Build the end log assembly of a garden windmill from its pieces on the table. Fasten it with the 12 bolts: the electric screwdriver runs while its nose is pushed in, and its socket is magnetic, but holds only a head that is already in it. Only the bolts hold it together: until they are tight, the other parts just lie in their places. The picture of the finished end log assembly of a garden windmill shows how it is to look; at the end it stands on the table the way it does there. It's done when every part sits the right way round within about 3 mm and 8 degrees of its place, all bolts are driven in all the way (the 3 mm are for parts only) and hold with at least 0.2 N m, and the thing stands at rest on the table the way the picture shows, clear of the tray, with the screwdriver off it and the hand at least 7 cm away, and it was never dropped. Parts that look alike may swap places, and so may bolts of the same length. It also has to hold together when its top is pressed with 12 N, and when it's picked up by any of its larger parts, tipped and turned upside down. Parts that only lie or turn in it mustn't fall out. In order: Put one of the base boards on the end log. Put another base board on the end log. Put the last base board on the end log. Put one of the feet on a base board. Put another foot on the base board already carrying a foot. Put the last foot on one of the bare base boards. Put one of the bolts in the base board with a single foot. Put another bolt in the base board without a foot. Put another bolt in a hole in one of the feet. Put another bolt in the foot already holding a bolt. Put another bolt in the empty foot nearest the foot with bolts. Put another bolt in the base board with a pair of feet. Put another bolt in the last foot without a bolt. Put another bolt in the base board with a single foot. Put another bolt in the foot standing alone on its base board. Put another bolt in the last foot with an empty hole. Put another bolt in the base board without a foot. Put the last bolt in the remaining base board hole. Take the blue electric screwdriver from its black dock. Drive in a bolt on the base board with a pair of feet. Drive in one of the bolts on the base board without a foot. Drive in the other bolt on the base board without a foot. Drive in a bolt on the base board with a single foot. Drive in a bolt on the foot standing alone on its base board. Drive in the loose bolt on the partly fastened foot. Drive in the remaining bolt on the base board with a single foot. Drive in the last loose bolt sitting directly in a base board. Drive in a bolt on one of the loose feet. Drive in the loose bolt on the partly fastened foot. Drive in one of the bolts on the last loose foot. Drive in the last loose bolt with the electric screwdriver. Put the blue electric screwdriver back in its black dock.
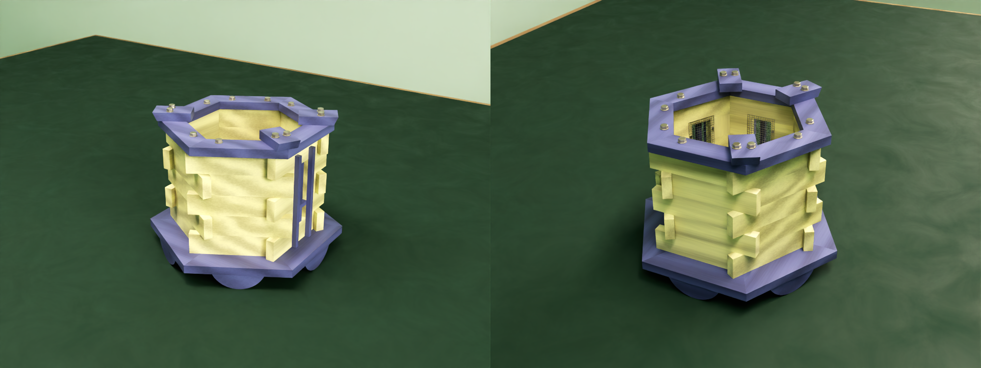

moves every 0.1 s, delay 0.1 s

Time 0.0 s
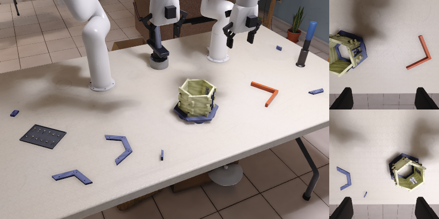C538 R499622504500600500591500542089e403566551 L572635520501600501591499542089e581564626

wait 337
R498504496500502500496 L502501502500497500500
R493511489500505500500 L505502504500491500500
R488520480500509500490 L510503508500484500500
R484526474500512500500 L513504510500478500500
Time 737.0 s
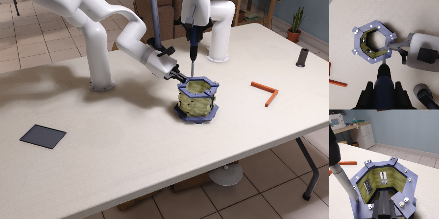C538 R518668508584535458452511413000e396574527 L527625516500600501405500531034e567564615

hold
hold
hold
hold
hold
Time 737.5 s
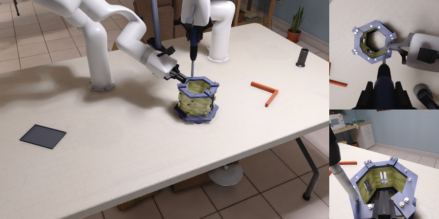C538 R518668508584535458452511413000e396574527 L527625516500600501405500531034e567564615

hold
hold
hold
hold
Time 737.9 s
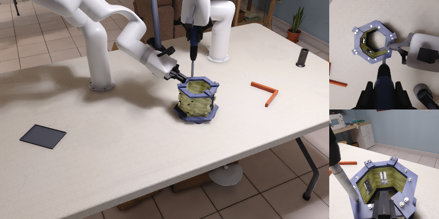C538 R518668508584535458452511413000e396574527 L527625516500600501405500531034e567564615

hold
hold
hold
hold
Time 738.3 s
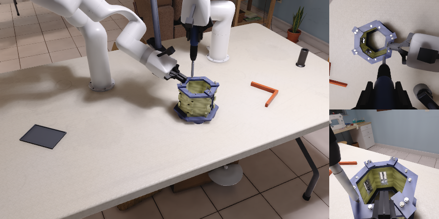C538 R518668508584535458452511413000e396574527 L527625516500600501405500531034e567564615

hold
hold
hold
hold
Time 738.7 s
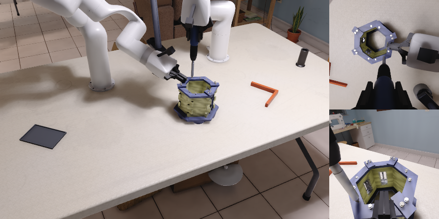C538 R518668508584535458452511413000e396574527 L527625516500600501405500531034e567564615

hold
hold
hold
hold
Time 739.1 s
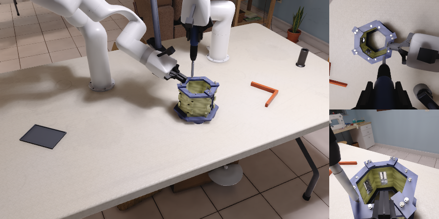C538 R518668508584535458452511413000e396574527 L527625516500600501405500531034e567564615

hold
hold
hold
hold
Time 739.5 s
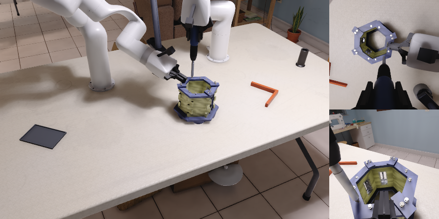C538 R518668508584535458452511413000e396574527 L527625516500600501405500531034e567564615

hold
hold
hold
hold
hold
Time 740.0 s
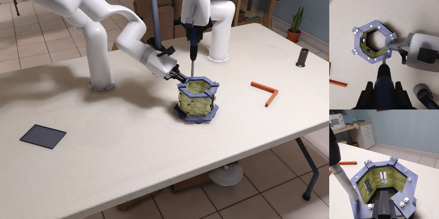C538 R518668508584535458452511413000e396574527 L527625516500600501405500531034e567564615

hold
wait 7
L499500500
L499501500
hold
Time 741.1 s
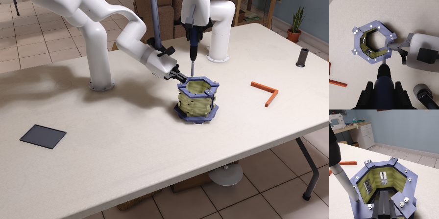C538 R518668508584535458452511413000e396574527 L527625515500600501405500531034e567564614

L500501500
hold
L501501500
hold
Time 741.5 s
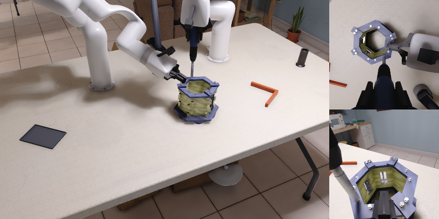C538 R518668508584535458452511413000e396574527 L527626516500600501405500531034e567564614

L500501500
hold
hold
hold
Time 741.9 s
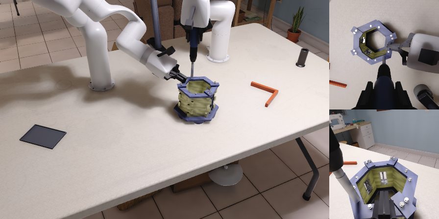C538 R518668508584535458452511413000e396574527 L527627515500600501405500531034e567564614

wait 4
L500500500
hold
hold
hold
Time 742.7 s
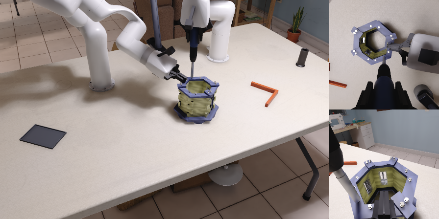C538 R518668508584535458452511413000e396574527 L527627515500600500405500531034e567564615

L500501500
hold
L500500500
hold
